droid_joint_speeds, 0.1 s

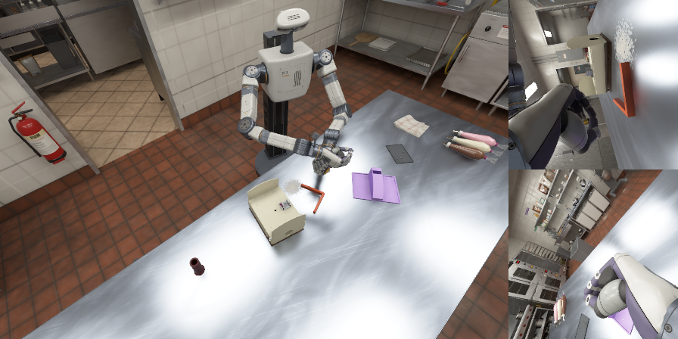R joints 67 24 -60 67 107 -28 55, 735 18 271, -2 100 -5, 97 1 -25, 0, tips 15 30 122, 20 38 120, 5 36 119, -10 39 73, -22 38 72. L joints 41 11 -47 84 30 -33 -57, 686 -63 99, 87 -7 -49, -1 99 -16, 0, tips 17 -39 106, 19 -52 108, 7 -43 70, -9 -40 63, -22 -39 56. Torso joints 629. Base. Camera 1346 -597 1075, -64 17 -75, 32 94 -7

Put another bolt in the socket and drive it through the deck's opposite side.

[-0.02, 0.00, 0.03, -0.02, 0.02, -0.02, -0.05, 1.00, 0.000, 0.000, 0.000, 0.000, 0.000, 0.000, 0.000, 0.000, 0.000, 0.000, 0.000, 0.000, 0.000, 0.000, 0.000, 0.00, 0.00, 0.00, 0.00, 0.00, 0.00, 0.00, 1.00, 0.000, 0.000, 0.000, 0.000, 0.000, 0.000, 0.000, 0.000, 0.000, 0.000, 0.000, 0.000, 0.000, 0.000, 0.000, 0.000, 0.000, 0.000, 0.00]
